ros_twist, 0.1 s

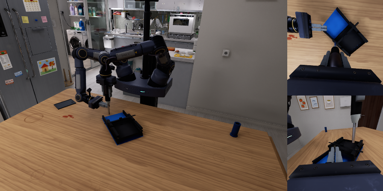R 452 -95 115, 0 100 -9, 100 0 0, 3. L 530 -33 255, 1 0 -100, 1 100 0, 32. Base. Camera 1300 501 723, -83 -32 -46, -37 93 3

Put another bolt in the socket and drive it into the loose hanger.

right_twist: {linear: {x: 0.000, y: 0.000, z: 0.000}, angular: {x: 0.00, y: 0.00, z: 0.00}}
right_gripper: {position: 0.005}
left_twist: {linear: {x: -0.143, y: -0.060, z: 0.086}, angular: {x: 0.00, y: 0.00, z: 0.00}}
left_gripper: {position: 0.022}
cmd_vel: {linear: {x: 0.000, y: 0.000}, angular: {z: 0.00}}
